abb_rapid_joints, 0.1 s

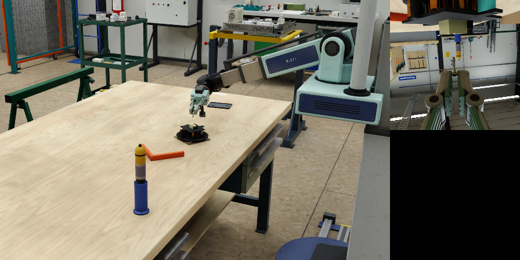R joints 10 67 85 85 69 -102 64, 585 120 878, -16 96 -24, -99 -16 2, 6. Torso joints 685. Base. Camera -200 1900 1488, 38 -86 -34, -91 -41 2
MoveAbsJ [9.6,67.4,84.6,84.6,69.2,-101.8,63.8], vmax, fine, tool0;
g_MoveTo 6.1;
Set_torso [685.0];
Set_base [0.0,0.0,0.0];

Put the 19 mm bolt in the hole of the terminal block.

MoveAbsJ [9.6,64.1,91.3,91.2,74.9,-103.6,62.2], vmax, fine, tool0;
g_MoveTo 0.0;
